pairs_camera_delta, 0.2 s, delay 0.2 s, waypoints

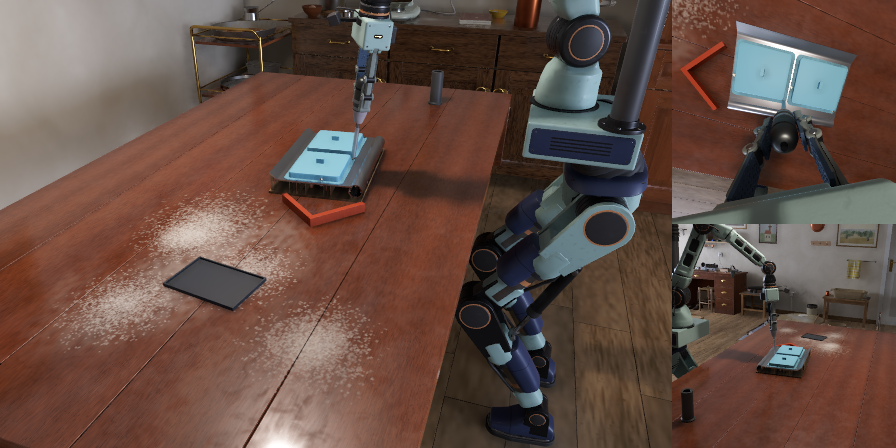R 59 -285 1245, -11 82 56, -24 -57 79, 36. Base. Camera 554, 0 -87 -49

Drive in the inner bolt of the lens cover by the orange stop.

position x=+0 y=+1 z=+0 rotation rx=+0.1 ry=+0.8 rz=+0.2 grip=-10 | base forward=+0 left=+0 turn_left=+0.0
